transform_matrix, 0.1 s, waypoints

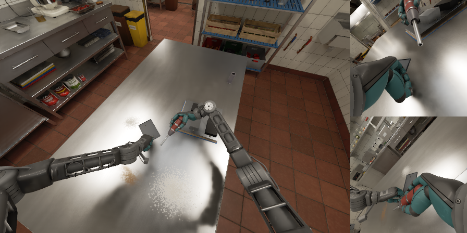R 522 5 881, -74 61 -29, 67 64 -37, 27, tips 15 24 124, 23 65 125, 6 67 125, -10 44 56. L 456 158 756, 2 -1 -100, -94 33 -2, 0, tips 17 -38 106, 19 -56 108, 7 -44 74, -10 -40 66. Base. Head 0 58. Camera 228 0 1477, 52 0 -85, 0 -100 0
right matrix: 0.036 0.674 -0.738 0.522 0.470 0.640 0.608 0.005 0.882 -0.369 -0.294 0.881; gripper: 0.027; thumb: 0.015 0.024 0.124; index: 0.023 0.065 0.125; middle: 0.006 0.067 0.125; ring: -0.010 0.044 0.056
left matrix: -0.331 -0.943 0.016 0.456 -0.943 0.331 -0.011 0.158 0.005 -0.019 -1.000 0.756; gripper: 0.000; thumb: 0.017 -0.038 0.106; index: 0.019 -0.056 0.108; middle: 0.007 -0.044 0.074; ring: -0.010 -0.040 0.066
base: 0.000 0.000 0.000
head: 0.001 1.019

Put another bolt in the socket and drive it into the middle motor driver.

right matrix: 0.036 0.674 -0.738 0.522 0.470 0.640 0.608 0.005 0.882 -0.368 -0.294 0.881; gripper: 0.012; thumb: 0.018 0.055 0.113; index: 0.021 0.051 0.120; middle: 0.006 0.052 0.120
left matrix: -0.330 -0.944 0.022 0.455 -0.944 0.330 -0.009 0.160 0.002 -0.024 -1.000 0.757; thumb: 0.017 -0.042 0.106; index: 0.019 -0.054 0.108; middle: 0.007 -0.044 0.075
head: 0.000 1.030
